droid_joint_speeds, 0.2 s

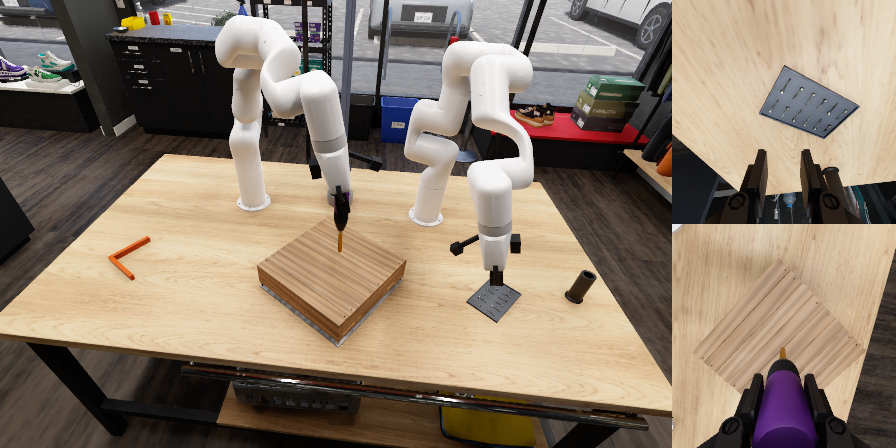R joints 101 10 -66 99 21 72 -71, 439 38 313, -3 20 -98, 98 18 1, 36. L joints 25 -6 -35 140 -30 43 -91, 466 452 142, 5 30 -95, -97 23 2, 30. Camera 1147 87 807, -78 -7 -63, -11 99 3

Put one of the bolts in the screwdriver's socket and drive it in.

[0.00, 0.00, 0.00, 0.00, 0.00, 0.00, 0.00, 1.00, -0.02, 0.23, -0.44, 0.04, 0.81, -0.54, -2.11, 0.66]
